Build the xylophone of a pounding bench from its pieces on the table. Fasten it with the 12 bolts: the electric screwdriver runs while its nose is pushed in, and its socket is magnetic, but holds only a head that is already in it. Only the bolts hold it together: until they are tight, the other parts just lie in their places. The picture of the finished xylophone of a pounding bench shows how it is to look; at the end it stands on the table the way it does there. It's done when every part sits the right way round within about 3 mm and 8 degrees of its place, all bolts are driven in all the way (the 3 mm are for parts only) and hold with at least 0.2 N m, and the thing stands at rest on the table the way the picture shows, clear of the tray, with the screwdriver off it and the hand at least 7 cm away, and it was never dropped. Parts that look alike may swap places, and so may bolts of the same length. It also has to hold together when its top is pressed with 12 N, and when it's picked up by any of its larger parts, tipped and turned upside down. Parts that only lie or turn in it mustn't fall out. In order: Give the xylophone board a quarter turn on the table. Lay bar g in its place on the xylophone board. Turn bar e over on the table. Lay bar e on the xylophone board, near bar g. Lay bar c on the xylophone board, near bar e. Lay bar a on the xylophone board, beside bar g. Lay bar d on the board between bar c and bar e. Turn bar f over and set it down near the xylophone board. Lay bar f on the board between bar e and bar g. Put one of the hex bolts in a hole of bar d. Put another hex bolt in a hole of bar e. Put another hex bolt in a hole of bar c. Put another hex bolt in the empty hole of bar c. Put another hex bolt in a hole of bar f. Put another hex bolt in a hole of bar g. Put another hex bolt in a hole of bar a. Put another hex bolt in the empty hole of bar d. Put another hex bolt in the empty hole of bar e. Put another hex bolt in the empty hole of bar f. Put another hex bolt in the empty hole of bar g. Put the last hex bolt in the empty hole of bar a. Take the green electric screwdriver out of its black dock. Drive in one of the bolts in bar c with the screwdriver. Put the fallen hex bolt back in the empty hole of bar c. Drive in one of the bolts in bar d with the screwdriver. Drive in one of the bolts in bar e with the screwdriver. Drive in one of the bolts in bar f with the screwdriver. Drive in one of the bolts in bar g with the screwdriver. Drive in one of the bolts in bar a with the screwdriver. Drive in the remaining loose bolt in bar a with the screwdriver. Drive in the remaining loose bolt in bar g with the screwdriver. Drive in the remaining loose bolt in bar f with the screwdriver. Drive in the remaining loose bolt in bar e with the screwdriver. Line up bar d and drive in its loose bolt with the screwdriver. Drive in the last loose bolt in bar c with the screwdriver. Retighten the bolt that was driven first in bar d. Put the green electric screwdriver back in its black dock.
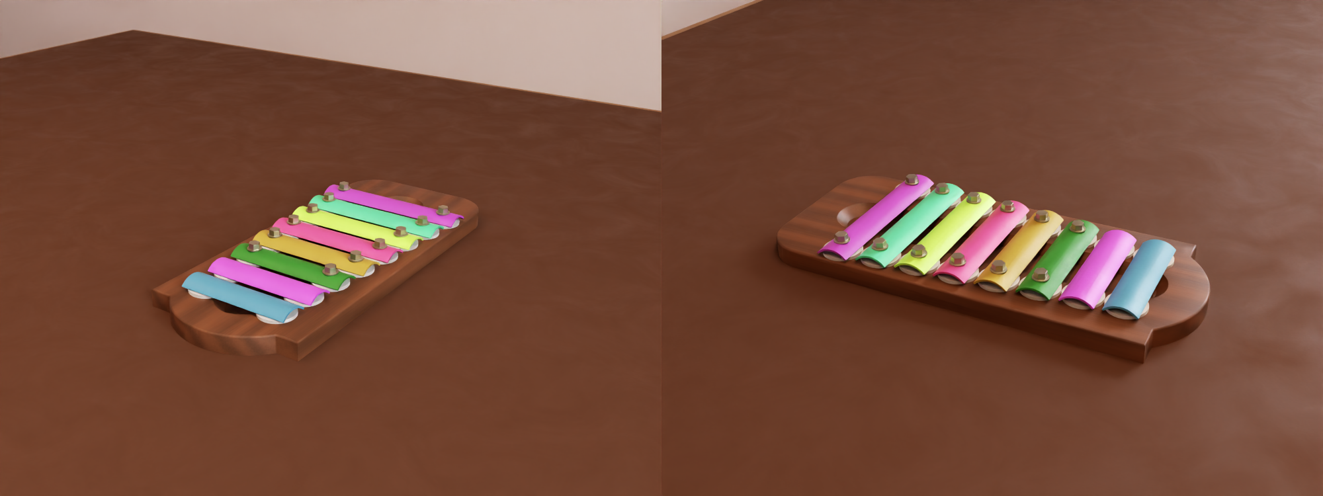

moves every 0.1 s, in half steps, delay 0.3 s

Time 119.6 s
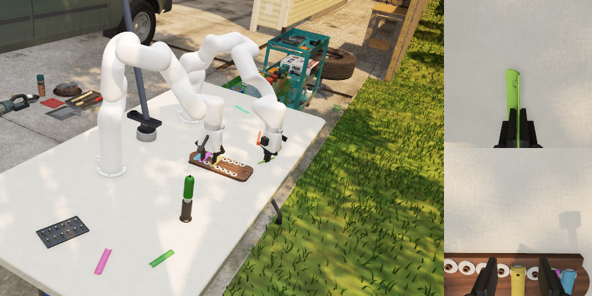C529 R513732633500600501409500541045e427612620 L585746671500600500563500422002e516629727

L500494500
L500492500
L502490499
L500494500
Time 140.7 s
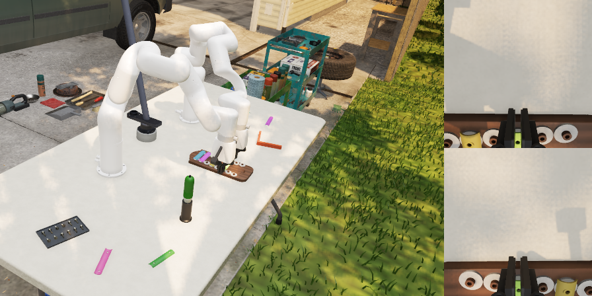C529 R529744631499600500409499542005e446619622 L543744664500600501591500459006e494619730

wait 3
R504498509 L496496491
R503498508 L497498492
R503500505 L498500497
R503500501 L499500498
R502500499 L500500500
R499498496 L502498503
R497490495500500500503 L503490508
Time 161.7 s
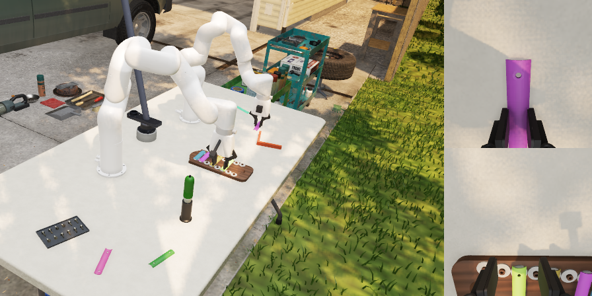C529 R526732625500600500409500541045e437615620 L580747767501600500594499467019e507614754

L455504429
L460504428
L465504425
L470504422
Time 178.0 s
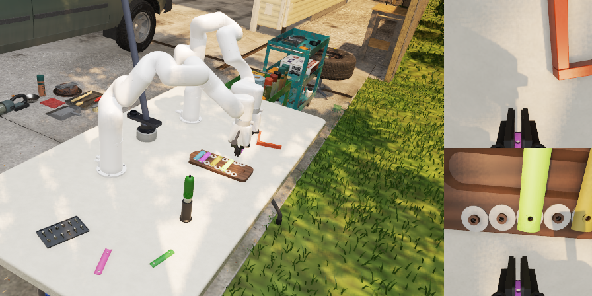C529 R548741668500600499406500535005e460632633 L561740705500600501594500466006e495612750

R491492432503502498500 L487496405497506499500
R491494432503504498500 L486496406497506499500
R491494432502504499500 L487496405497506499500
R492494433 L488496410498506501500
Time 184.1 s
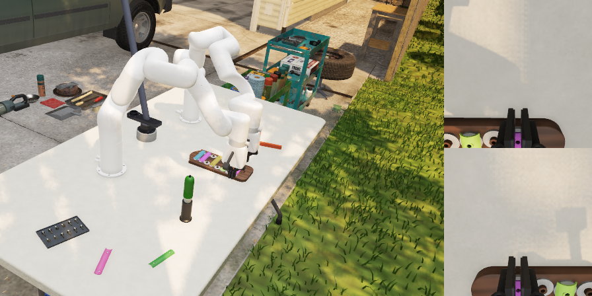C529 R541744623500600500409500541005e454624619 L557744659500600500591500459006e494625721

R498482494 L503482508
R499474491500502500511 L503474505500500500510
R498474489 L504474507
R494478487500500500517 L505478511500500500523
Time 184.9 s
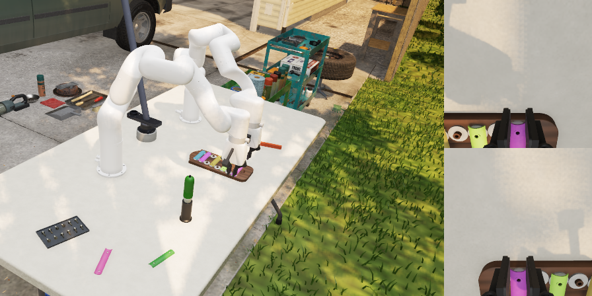C529 R540738621500600500409500542022e450622619 L558738662500600500591500459021e494622726

R496488491 L504486509
R498492497
hold
R500500500
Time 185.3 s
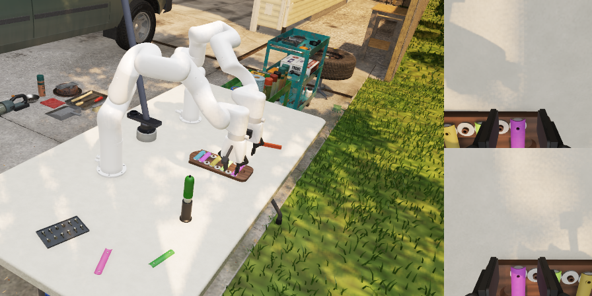C529 R538733618500600500409500542046e447620618 L559733664500600500591500459046e494620729

L500500500
hold
hold
hold
hold
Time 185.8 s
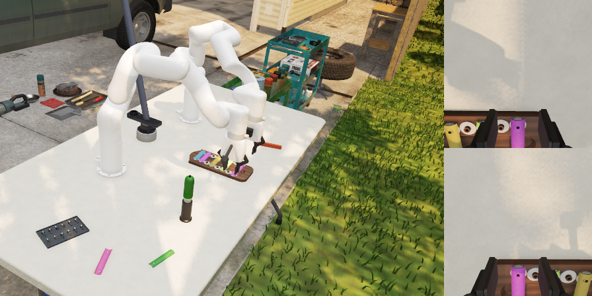C529 R538732618500600500409500542045e446619618 L560732665500600500591500459045e494620730

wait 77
R500500500500500500503
R503498486
R505496468500502500497
R510494438
R513492419500504500492
R511490401500506500500
R507490395
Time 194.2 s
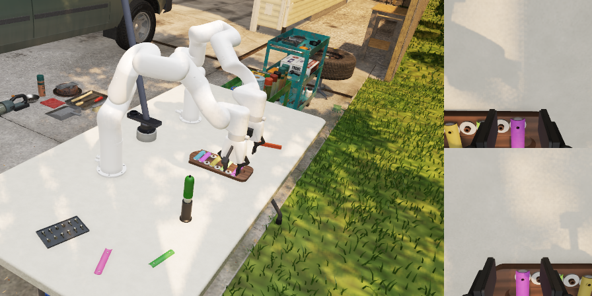C529 R539732613500600500409500542048e446619617 L560732665500600500591500459045e494620730

R502492391500504500500
R497492391500506500496
R491492393500506500500
R483494391500506500500
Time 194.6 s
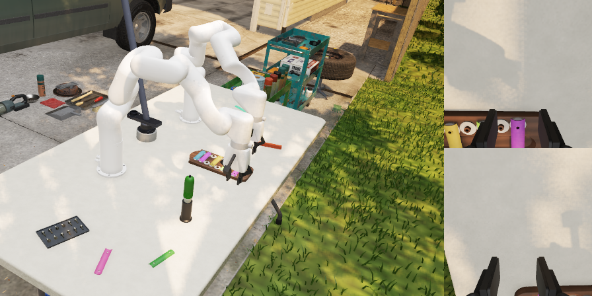C529 R541730592500600500411500545041e448621612 L560732665500600500591500459045e494620730

R476496396500506500497
R471496399500506500495
R467498400500506500500
R459502398500508500500
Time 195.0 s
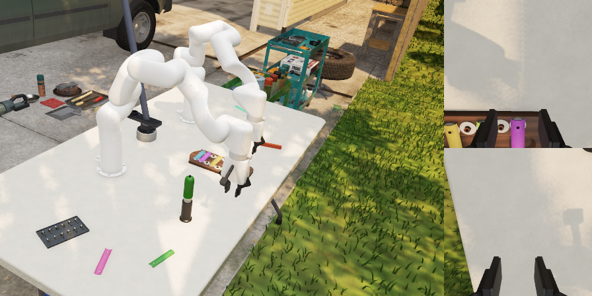C529 R538729570500600500413500549035e449622607 L560732665500600500591500459045e494620730

R456502402502506499500
R455500403500506500496
R448504407500506500500
R447506413500506500500
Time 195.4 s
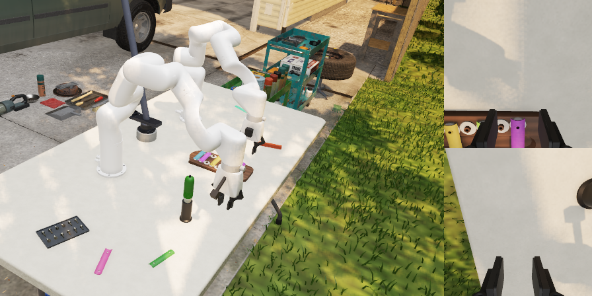C529 R531728549500600500415500553032e449623601 L560732665500600500591500459045e494620730

R440506406500508500500
R440506413500506500495
R434508419500506500500
R425508420499506498500
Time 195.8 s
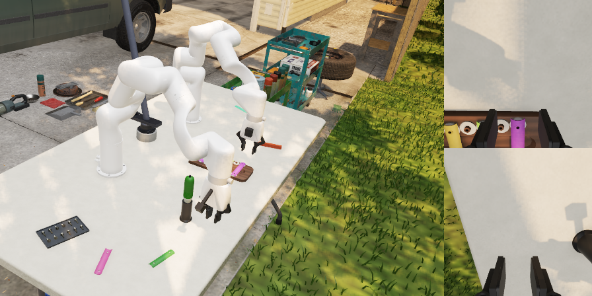C529 R519729529500600500418500557028e448625595 L560732665500600500591500459045e494620730

R420512430499506498500
R416514438500506500497e475500473
R410514440
R409514443500504500500
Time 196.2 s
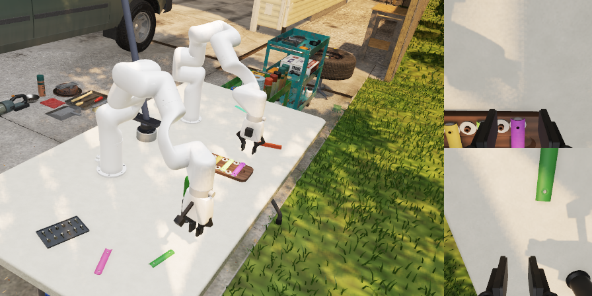C529 R505731512500600500420500560023e446626589 L560732665500600500591500459045e494620730

R430524460500504500500
R446538469500504500500
R473542484
R491540494500500500503
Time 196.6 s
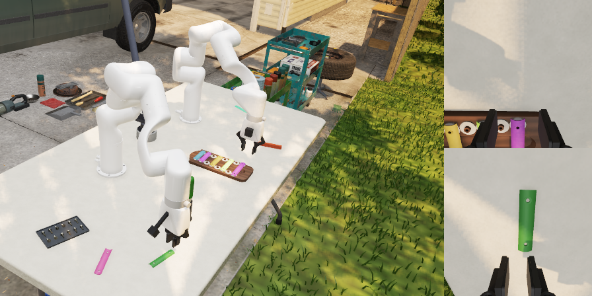C529 R487734500500600500422500562020e441626584 L560732665500600500591500459045e494620730

R500524500
hold
R500498500499500498496
hold
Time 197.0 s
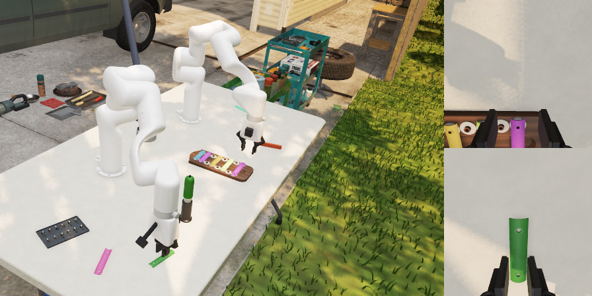C529 R482742497500600501423499563022e441629580 L560732665500600500591500459045e494620730

hold
hold
hold
hold
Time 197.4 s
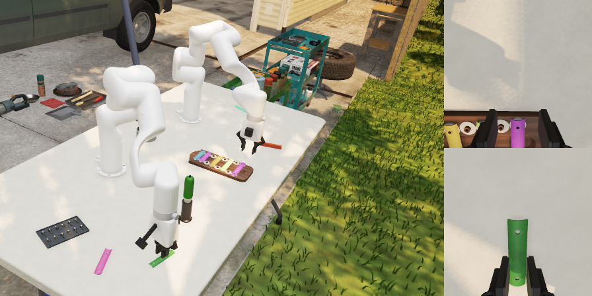C529 R481743497500600501423500563019e441629579 L560732665500600500591500459045e494620730

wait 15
R502504499
R501512497
R500518500
R499520498
R500518500
R500514500
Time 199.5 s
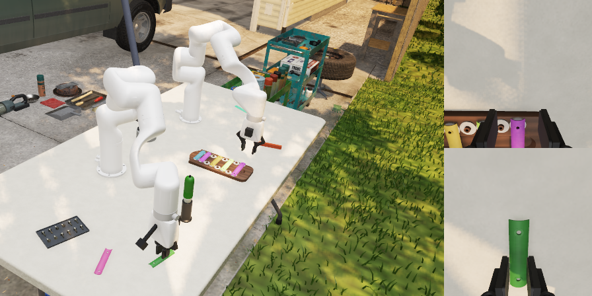C529 R482744497500600501423500563019e442630579 L560732665500600500591500459045e494620730

R500508500
R500506500
R498508508
R494508521
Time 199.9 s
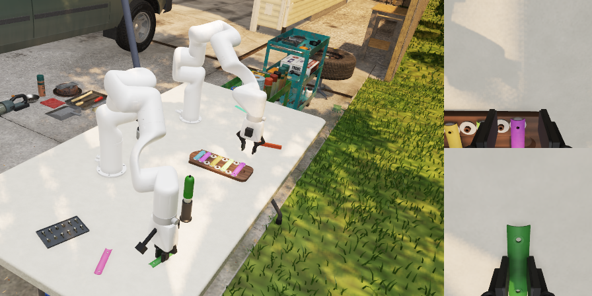C529 R482747497500600501423500563019e443631578 L560732665500600500591500459045e494620730

R489506538
R485506553501500502500
R482506560
R479506569
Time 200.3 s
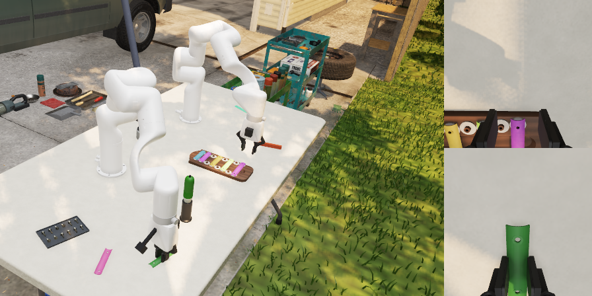C529 R481747498501600500423501564019e442630578 L560732665500600500591500459045e494620730

R476506576
R477506580
R478506579501500502500
R478506579
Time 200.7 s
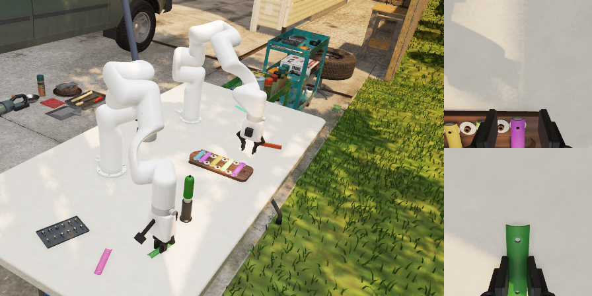C529 R478747509500600500423501564019e439625585 L560732665500600500591500459045e494620730

R479506581
R478506582
R480506583
R480508583503502501500
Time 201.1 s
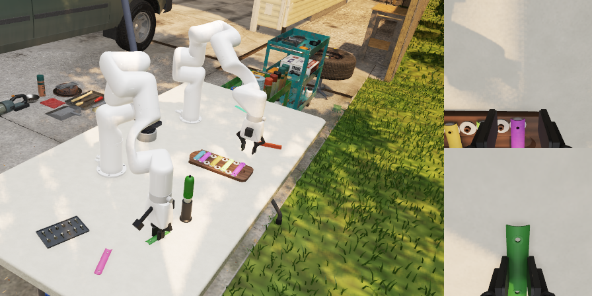C529 R474747524501600499423501564019e434619593 L560732665500600500591500459045e494620730

R485508582
R486508584
R494508585502498503500
R503508587
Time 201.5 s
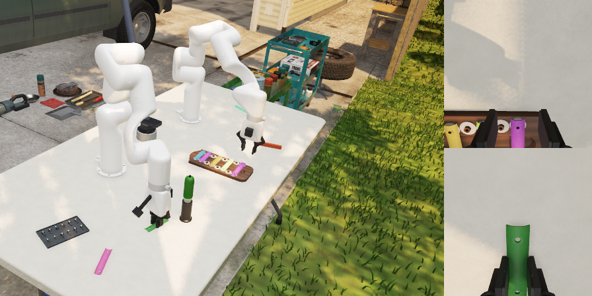C529 R471747540501600499424501564020e428614601 L560732665500600500591500459045e494620730

R513508585
R520508580501498502497
R525508582501496502508
R529506579
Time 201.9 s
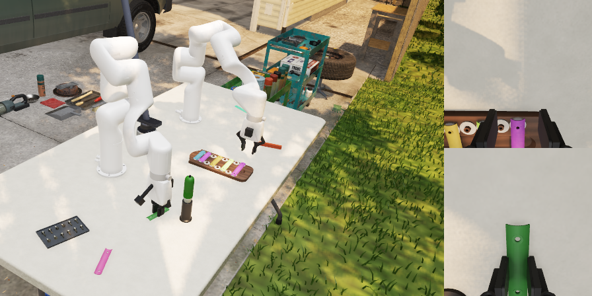C529 R470748556501600499424501565020e422612607 L560732665500600500591500459045e494620730

R529506577
R530506578
R530506578
R530506578
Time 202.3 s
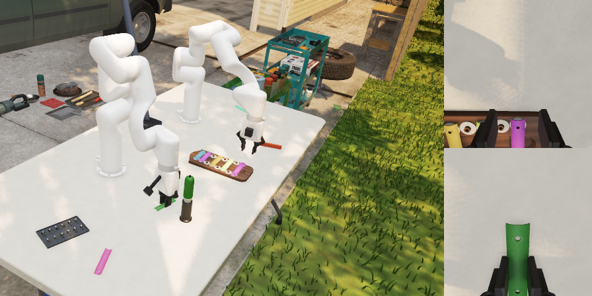C529 R476748571501600499423501564020e419611611 L560732665500600500591500459045e494620730

R530506574
R531506576
R531506576
R529506577
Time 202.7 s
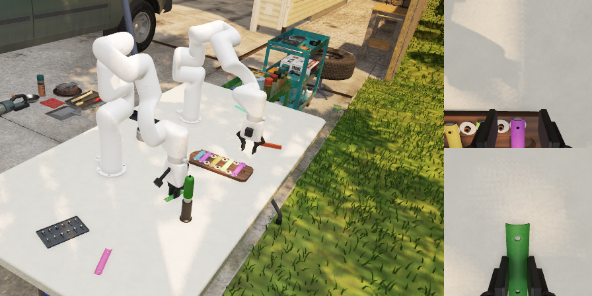C529 R483748586500600499423501564020e419610614 L560732665500600500591500459045e494620730

R531506576
R531506576
R528506571
R524506561
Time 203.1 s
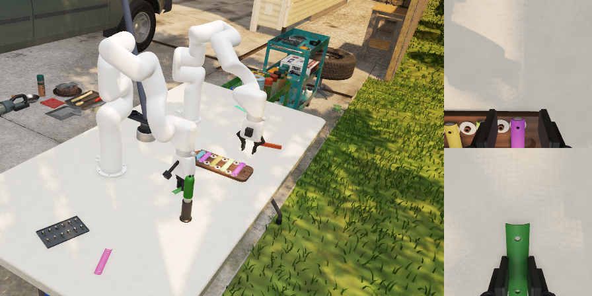C529 R489748600500600499423501564020e422611616 L560732665500600500591500459045e494620730

R520506552503496501500
R515506541
R509506528501498502514
R504504517500498500505
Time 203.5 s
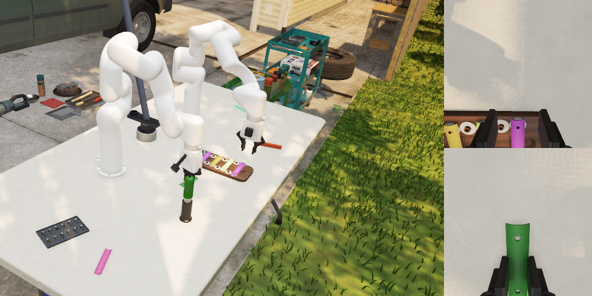C529 R495748614500600499423501564020e425611617 L560732665500600500591500459045e494620730

R498496508500500500514
R499482503502500499500
R501474502502500499515
R500472500
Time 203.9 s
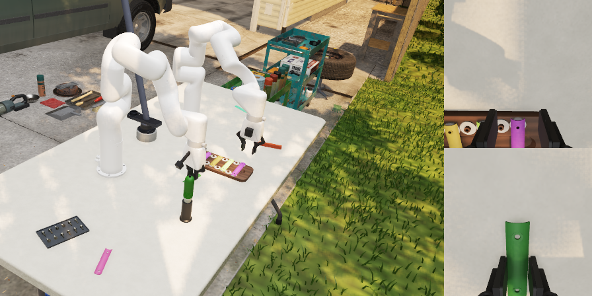C529 R498748619500600500422500563026e427612618 L560732665500600500591500459045e494620730

R500480500
R502488499
hold
R500500500
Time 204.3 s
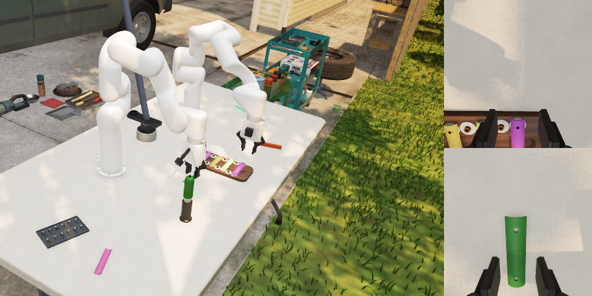C529 R497743620501600500422500563040e423611619 L560732665500600500591500459045e494620730

hold
hold
hold
hold
hold
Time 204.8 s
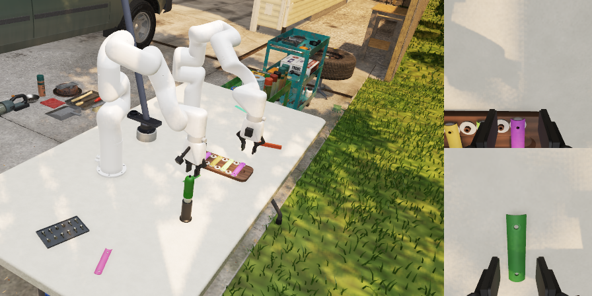C529 R498742620500600500422500563040e421611619 L560732665500600500591500459045e494620730

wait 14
R499490498 L492500496500502500500
R498476497 L477500487500504500503
R490468485 L455502472500506500503
R474472464 L437504463499508498497
R458484444 L424504454499512498500
R450496432 L417506447500512500500
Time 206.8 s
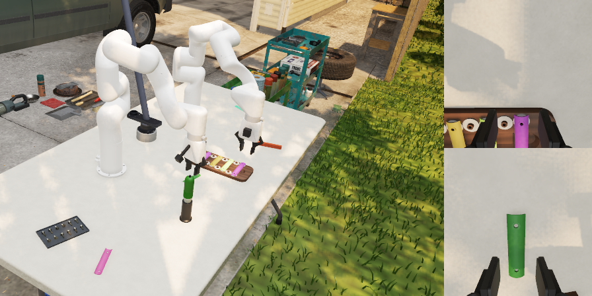C529 R497739619501600500422500563040e419610619 L556732663500600500590500457045e494619730

R453514440 L413508445500512500500e472508483
R470528462 L414508447500512500500
R486534483 L413508445500512500500
R500532500498498501500 L413508445500512500500
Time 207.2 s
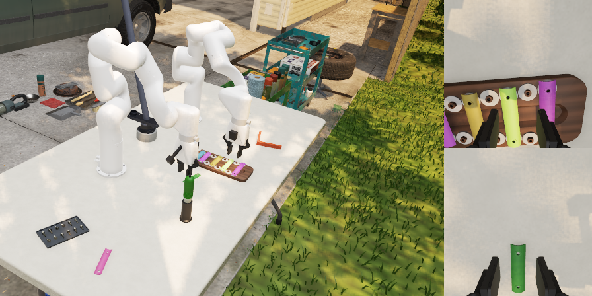C529 R488736607501600500422500563040e408610620 L540734653500600500587500450043e490619729

R505520504 L414508447500512500500
R502510503500500500500 L414508447500512500503
L430514455500510500503
L451526470500506500503
